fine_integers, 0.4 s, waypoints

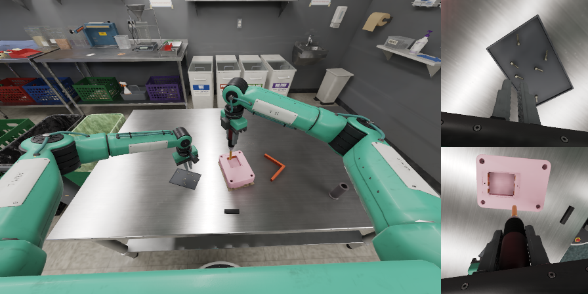R 603 -65 274, 0 1 -100, -87 -50 0, 30. L 615 149 69, 0 1 -100, -49 87 1, 10. Base. Camera 138 -2 706, 70 -2 -72, -3 -100 0
60260,-6480,27414,-27181,15692,112,2974,61511,14861,6936,-7893,30378,150,1016,0,0,0

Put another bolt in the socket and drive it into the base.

60246,-6500,27474,-27170,15688,120,956,61385,16245,6293,-16364,26808,35,1016,-4,15,3
